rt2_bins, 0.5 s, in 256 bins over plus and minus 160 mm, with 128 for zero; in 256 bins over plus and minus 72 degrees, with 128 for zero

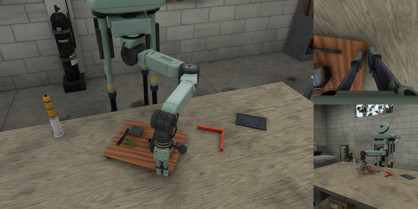R 825 -25 40, 0 0 -100, 87 -49 0, 14. Base. Camera 1392 -207 779, -78 22 -58, 28 96 -1

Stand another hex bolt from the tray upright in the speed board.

0 130 129 129 132 126 116 227 128 128 128
